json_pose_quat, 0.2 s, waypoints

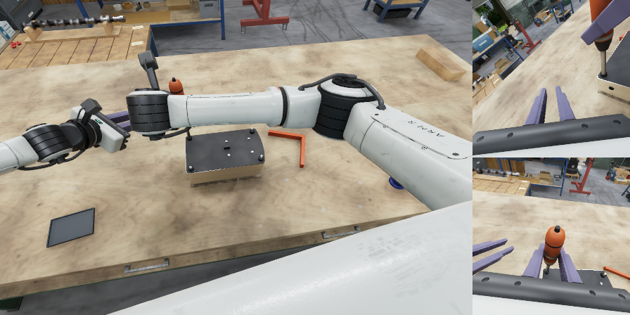R 611 -2 971, 77 -16 -62, -20 -98 0, 32. L 669 127 906, 70 -50 -51, -70 -64 -32, 22. Base. Head -16 55. Camera 139 -20 1357, 56 -16 -81, -28 -96 0
{"right": {"position": [0.611, -0.002, 0.971], "rotation": [0.043, 0.894, -0.093, 0.435], "gripper": 0.032}, "left": {"position": [0.669, 0.127, 0.906], "rotation": [0.060, 0.761, -0.420, 0.490], "gripper": 0.022}, "base": [0.000, 0.000, 0.000], "head": [-0.280, 0.953]}

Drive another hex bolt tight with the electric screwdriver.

{"right": {"position": [0.611, -0.002, 0.991], "rotation": [0.040, 0.897, -0.092, 0.430], "gripper": 0.000}, "left": {"position": [0.670, 0.127, 0.906], "rotation": [0.064, 0.765, -0.417, 0.486]}, "head": [-0.279, 0.953]}
